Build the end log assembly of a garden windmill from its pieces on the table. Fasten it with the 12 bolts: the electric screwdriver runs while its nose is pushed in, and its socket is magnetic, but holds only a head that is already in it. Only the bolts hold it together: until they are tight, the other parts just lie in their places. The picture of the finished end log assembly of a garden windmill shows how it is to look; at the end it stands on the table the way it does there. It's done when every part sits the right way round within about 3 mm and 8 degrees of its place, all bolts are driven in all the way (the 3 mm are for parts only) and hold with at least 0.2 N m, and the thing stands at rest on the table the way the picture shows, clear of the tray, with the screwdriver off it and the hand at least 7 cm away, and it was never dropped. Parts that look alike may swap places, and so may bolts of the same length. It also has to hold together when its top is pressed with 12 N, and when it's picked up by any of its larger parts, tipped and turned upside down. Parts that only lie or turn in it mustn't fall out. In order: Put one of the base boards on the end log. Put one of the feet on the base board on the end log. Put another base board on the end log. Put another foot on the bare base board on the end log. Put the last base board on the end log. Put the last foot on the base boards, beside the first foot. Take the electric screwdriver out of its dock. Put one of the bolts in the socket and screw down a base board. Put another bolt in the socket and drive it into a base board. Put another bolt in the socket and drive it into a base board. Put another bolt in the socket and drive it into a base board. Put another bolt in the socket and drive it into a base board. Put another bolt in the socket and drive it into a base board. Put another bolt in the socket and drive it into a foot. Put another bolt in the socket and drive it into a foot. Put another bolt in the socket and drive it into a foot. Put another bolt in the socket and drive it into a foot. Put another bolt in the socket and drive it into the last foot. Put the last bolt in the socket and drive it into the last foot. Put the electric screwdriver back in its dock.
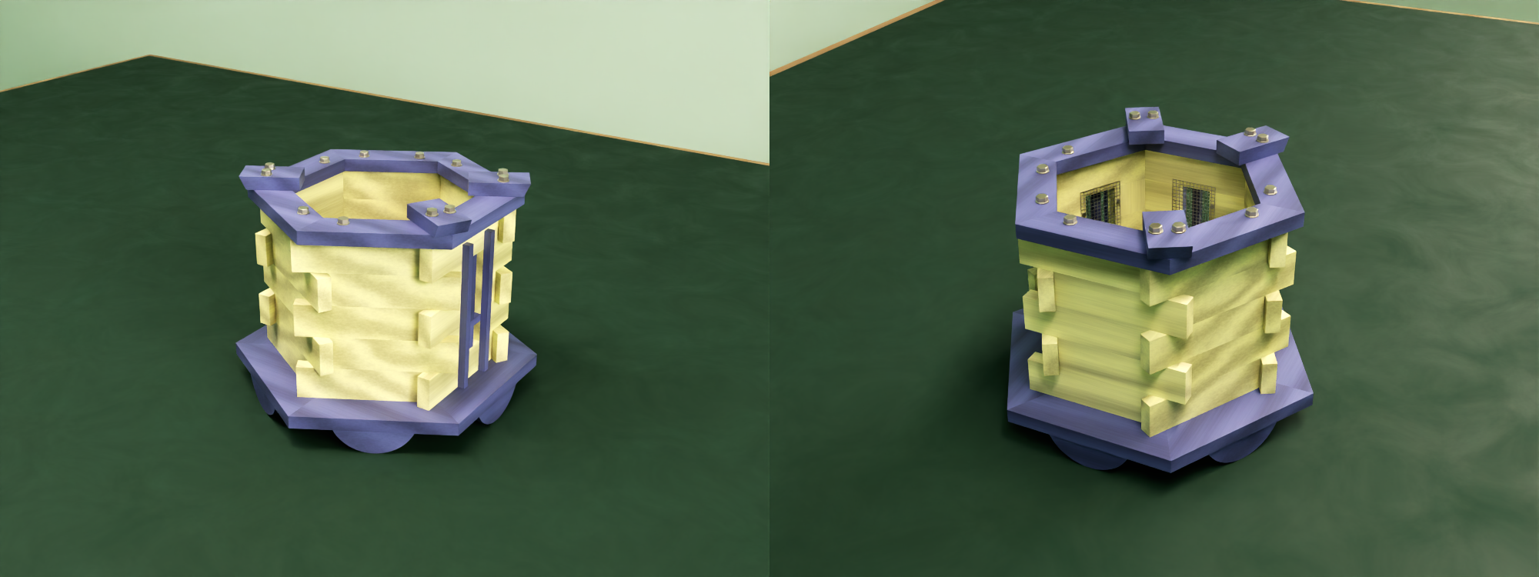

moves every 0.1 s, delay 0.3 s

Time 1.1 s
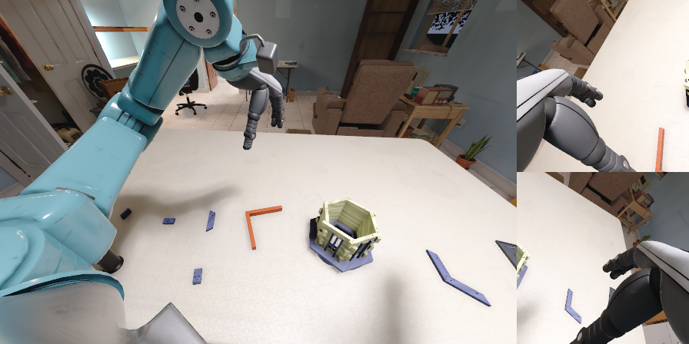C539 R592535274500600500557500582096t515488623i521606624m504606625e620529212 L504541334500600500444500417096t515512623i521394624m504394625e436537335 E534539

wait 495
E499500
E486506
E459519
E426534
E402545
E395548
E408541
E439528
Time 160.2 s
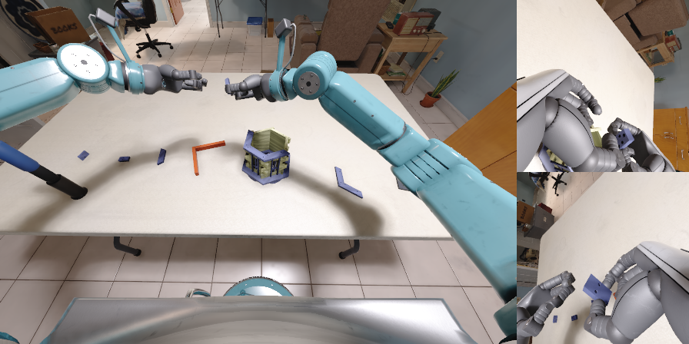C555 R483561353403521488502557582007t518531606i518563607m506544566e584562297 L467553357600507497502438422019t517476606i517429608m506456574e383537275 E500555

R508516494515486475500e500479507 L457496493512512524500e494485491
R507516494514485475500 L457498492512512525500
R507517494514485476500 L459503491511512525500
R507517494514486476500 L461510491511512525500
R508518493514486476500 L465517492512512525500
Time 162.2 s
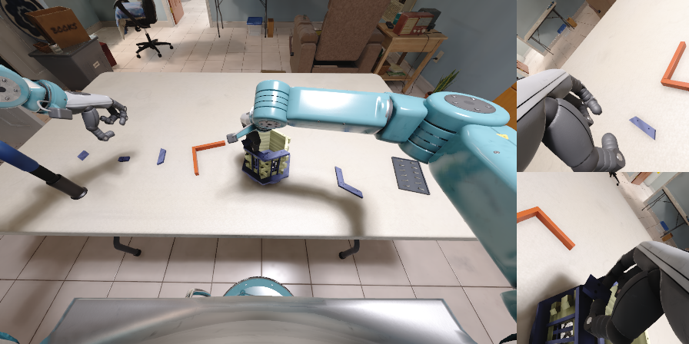C555 R498595344503600501465500594007t518531606i518563607m506544566e577545303 L404582343500600500482500402019t517476606i517429608m506456574e371534252 E500555

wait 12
Ri500498499
hold
hold
hold
hold
hold
hold
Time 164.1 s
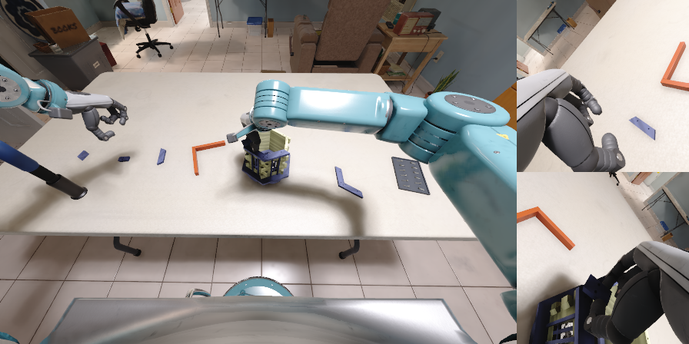C555 R498595344503600501465500594007t518531606i518563607m506544566e577545303 L404582343500600500482500402019t517476606i517429608m506456574e371534252 E500555

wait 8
R499501500
R499503500499501501500
R499504499
R500504499500501502500
R500503499500501501500
hold
hold
R500500500
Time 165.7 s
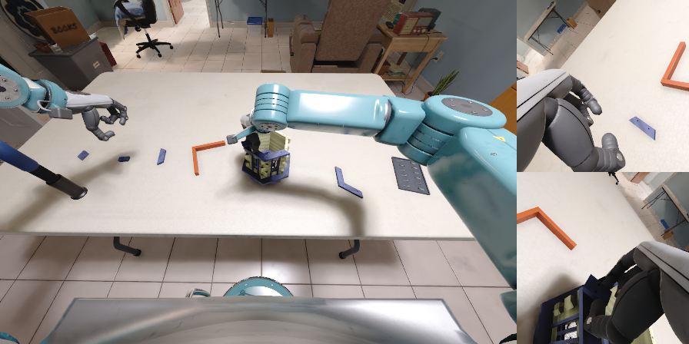C555 R497597344501600501467500594007t518531606i518563607m506544566e577547303 L404582343500600500482500402019t517476606i517429608m506456574e371534252 E500555

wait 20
R500500500500499500500
R500501500
R500502500500499500500
R500502500
R500502500
R500502500
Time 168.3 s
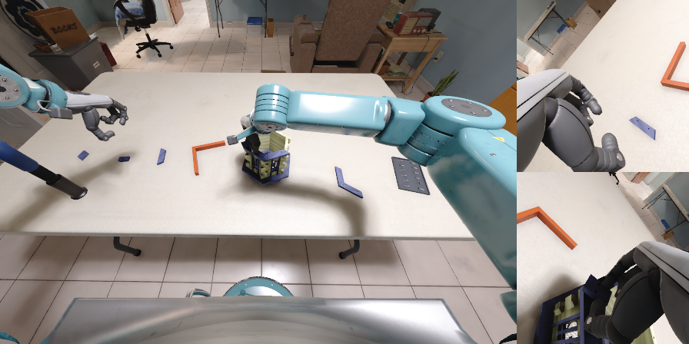C555 R497597344501600500466500594007t518531606i518563607m506544566e577547303 L404582343500600500482500402019t517476606i517429608m506456574e371534252 E500555

R500502500
hold
R501502500
hold
hold
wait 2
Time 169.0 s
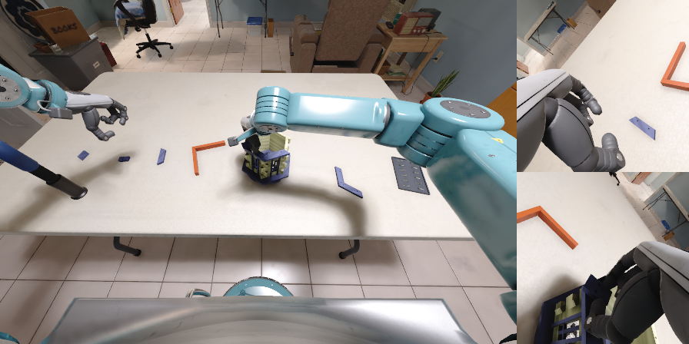C555 R497598344501600501465500594007t518531606i518563607m506544566e577547303 L404582343500600500482500402019t517476606i517429608m506456574e371534252 E500555

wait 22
Rt500501500i500499500
Rt500501500i500499500
Rt500499500i500501500
Rt500498500i500502500
Rt500497501i500503500
R500502500t500497501i500503500
Rt500497500
R500502500t499497500i499502500
Rt499494501i499505500m500500502
Rt499494501i498506501m500499505
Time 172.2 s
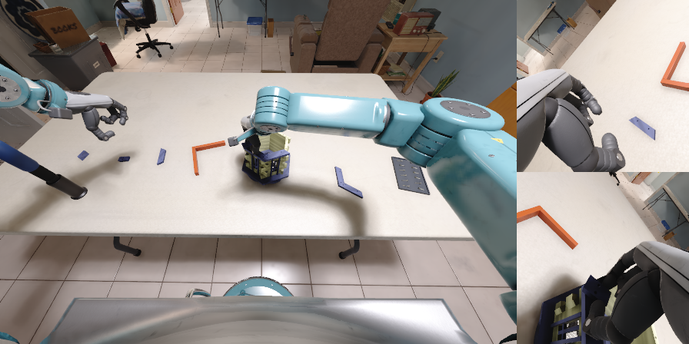C555 R497598344501600501465500594012t518528606i518566606m506544566e577547303 L404582343500600500482500402019t517476606i517429608m506456574e371534252 E500555

Rt500494501m500500505
Rt500496501i499504502m500499505
Rm500500504
Rt500503500i500498500m500500501
Rm500500497
hold
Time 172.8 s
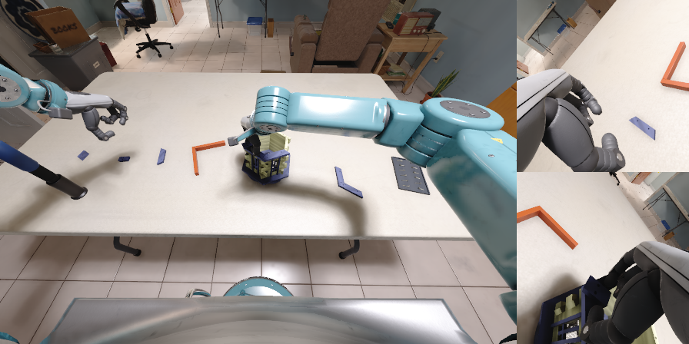C555 R497598344501600501465500594020t517522606i517570607m506543573e577547303 L404582343500600500482500402019t517476606i517429608m506456574e371534252 E500555

Rm500500497
Rt500502500i500499500m500500497
Rm500500497
Ri500499500
hold
hold
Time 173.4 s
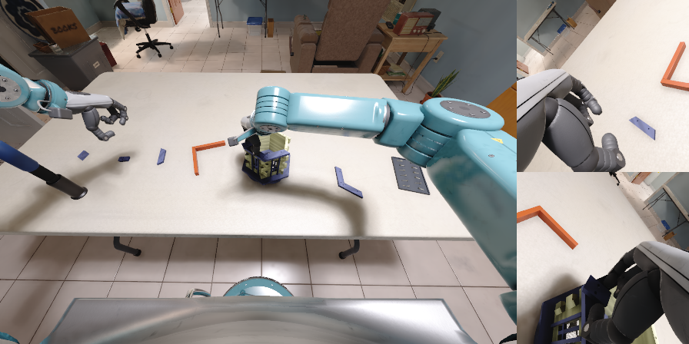C555 R497598344501600501465500594016t517525606i517568606m506544570e577547303 L404582343500600500482500402019t517476606i517429608m506456574e371534252 E500555

Ri500500501m500500501
Rt500499501m500500502
Ri500501501
Rm500500502
Rm500500502
Rm500500502
Rm500500502
hold
Rt500498500
Rm500500501
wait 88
R500500500
R500496500
R500489500i499502501m500500502
R500482500t500499501i499502501
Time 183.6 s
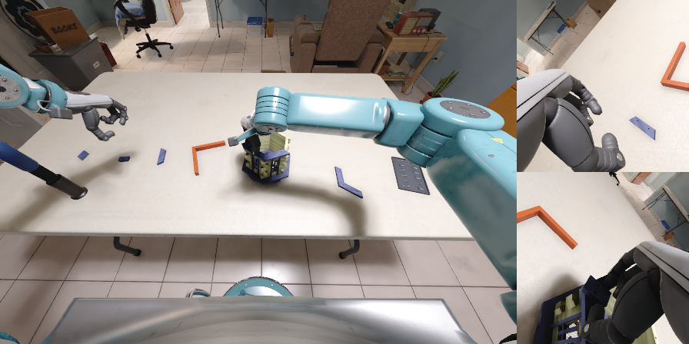C555 R497598344501600501465500594016t517525606i518568607m506543572e577547303 L404582343500600500482500402019t517476606i517429608m506456574e371534252 E500555

R501475500e503484501
R504469499500499500500i500501500
R513468498500496500500t500499500
R522473497500492500500
R533482496499489500500
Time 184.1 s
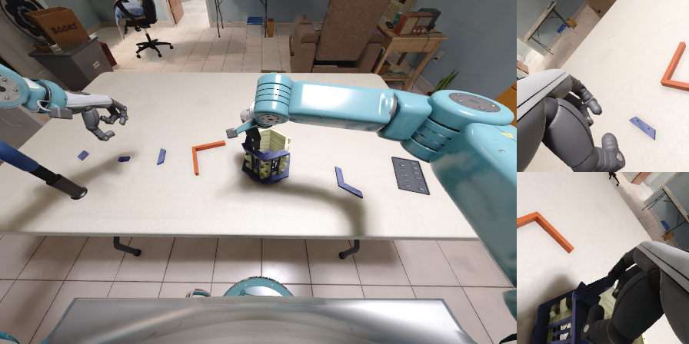C555 R498589344501600501465500594018t517524607i517570608m506543574e578541304 L404582343500600500482500402019t517476606i517429608m506456574e371534252 E500555

R543490495499486500500
R551497494499483500500e553499476
R554499494500482500500
R552503494500482500500
R550509494499482500500
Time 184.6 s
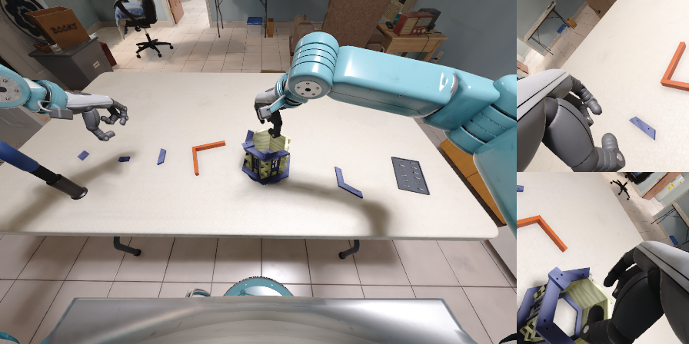C555 R514579342501600500448500585019t517523606i517570608m506543574e599538296 L404582343500600500482500402019t517476606i517429608m506456574e371534252 E500555

R546518494499482500500
R543526494500482500500
R540533494500482500500
R538538495500481500500
R538541496500481499500e511511484
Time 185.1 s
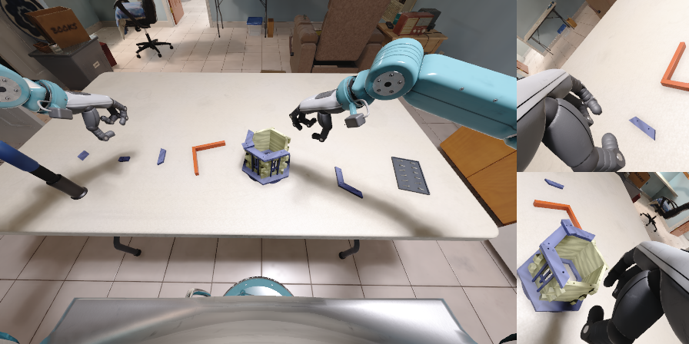C555 R540584338500600500423500564019t517523606i517570608m506543574e619542280 L404582343500600500482500402019t517476606i517429608m506456574e371534252 E500555

R538541496500482499500
R538539496500482500500
R537538496500482500500
R533537496500484499500
R528535496500486499500
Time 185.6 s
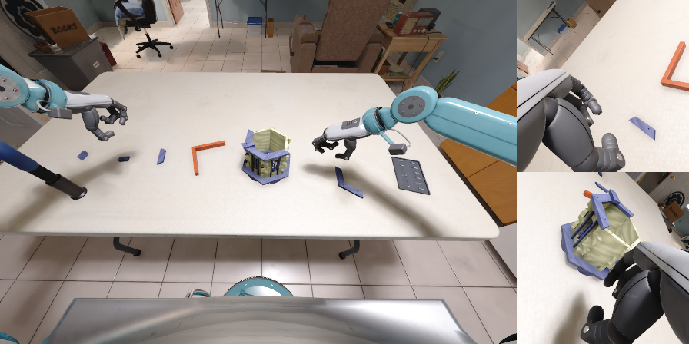C555 R561604336500600500406500535019t517523606i517570608m506543574e625549271 L404582343500600500482500402019t517476606i517429608m506456574e371534252 E500555

R520530497500489500500
R512526498500493500500
R506519499500497499500
R502512500
R500506500
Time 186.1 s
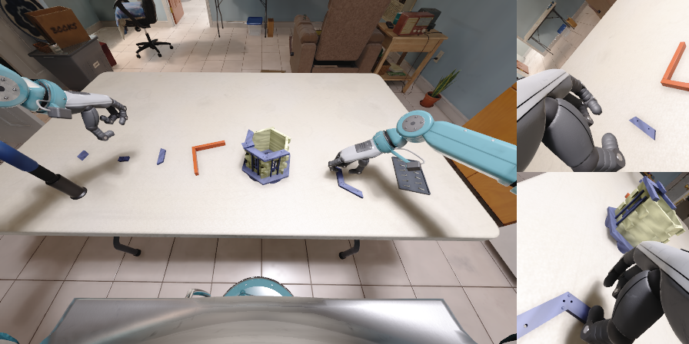C555 R575622334499600500401499511019t517523606i517570608m506543574e623556271 L404582343500600500482500402019t517476606i517429608m506456574e371534252 E500555

hold
R500500500
hold
hold
hold
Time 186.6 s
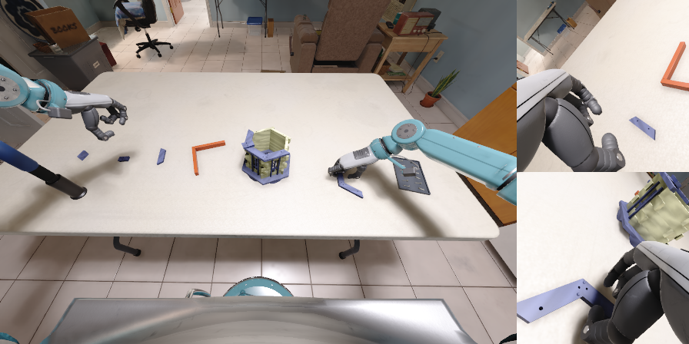C555 R576626334500600500400500509019t517523606i517570608m506543574e623557271 L404582343500600500482500402019t517476606i517429608m506456574e371534252 E500555

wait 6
R500501500
R500503500
R500504500
R500504500
R499504499
R499505499
R499505500
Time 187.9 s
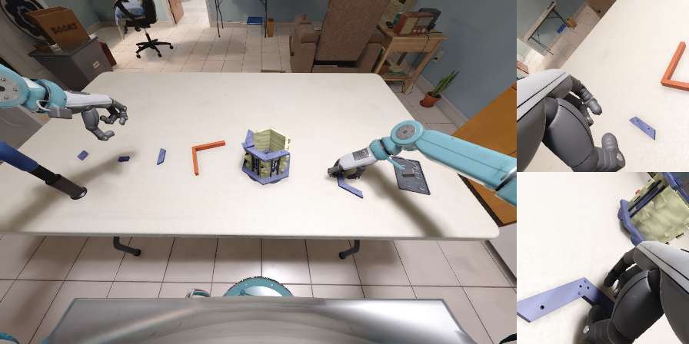C555 R576628334500600500400500509019t517523606i517570608m506543574e622558271 L404582343500600500482500402019t517476606i517429608m506456574e371534252 E500555

R500505500
hold
hold
R500501500
hold
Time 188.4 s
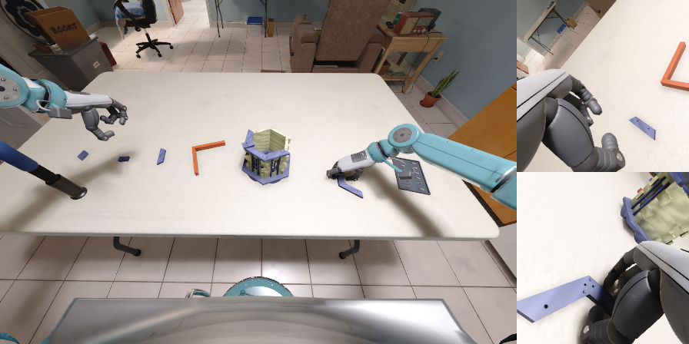C555 R576630333500600500400500509019t517523606i517570608m506543574e622559271 L404582343500600500482500402019t517476606i517429608m506456574e371534252 E500555

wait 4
R500501500
Rt500502500i500498500
R500501500t500501500i500499500
Rt500503499i500497499m500500498
Rt500504499i500496499m500500497
Rm500500497
Ri500497499m500500497
